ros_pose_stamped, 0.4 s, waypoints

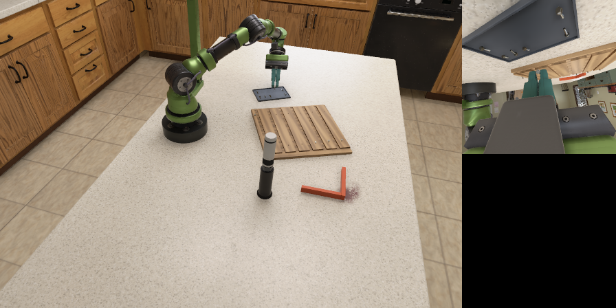R 274 339 65, 14 -73 -67, 98 19 1, 6. Camera 465 -930 772, -22 72 -66, 95 30 1
pose: {position: {x: 0.2743, y: 0.3386, z: 0.0651}, orientation: {x: 0.583, y: 0.704, z: -0.256, w: 0.314}}
gripper: {position: 0.0062}

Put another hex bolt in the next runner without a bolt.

pose: {position: {x: 0.2965, y: 0.2854, z: 0.0741}, orientation: {x: 0.741, y: 0.596, z: -0.239, w: 0.197}}
gripper: {position: 0.0002}
